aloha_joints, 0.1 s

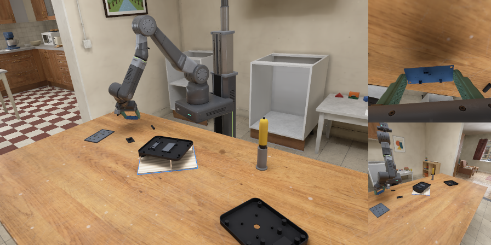R joints -2 52 94 -22 58 -27, 472 -120 63, -35 -32 -88, 70 -71 -2, 81. Torso joints 449. Base. Camera 931 1305 630, -46 -79 -40, -85 53 -8
[-0.030, 0.907, 1.644, -0.388, 1.016, -0.477, 0.74, 0.449, 0.000, 0.000, 0.000]

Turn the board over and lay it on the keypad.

[-0.118, 0.848, 1.667, -0.367, 1.022, -0.551, 0.70, 0.449, 0.000, 0.000, 0.000]
